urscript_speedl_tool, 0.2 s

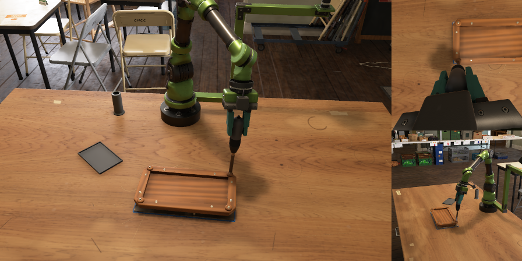R 130 615 791, -3 96 -29, -100 -5 -6, 35. Camera 830, 1 61 79, 100 -1 0

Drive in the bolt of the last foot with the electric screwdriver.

speedl(in_tool([0.034, 0.030, 0.007, 0.13, -0.20, 0.03]), a=5)
rq_move(188)
